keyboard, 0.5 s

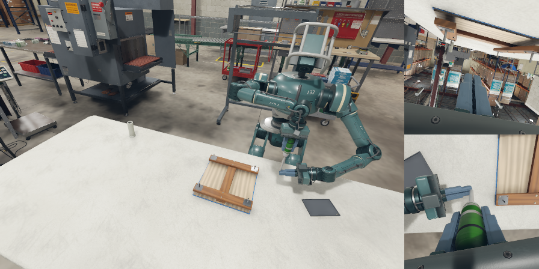R 429 560 728, 0 100 -1, -99 0 16, 31. L 439 715 723, -94 24 26, -27 1 -96, 2. Base. Camera 1595, 2 56 82, 100 -4 0

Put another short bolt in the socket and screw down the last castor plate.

R> s1 e26 x31 L> x1
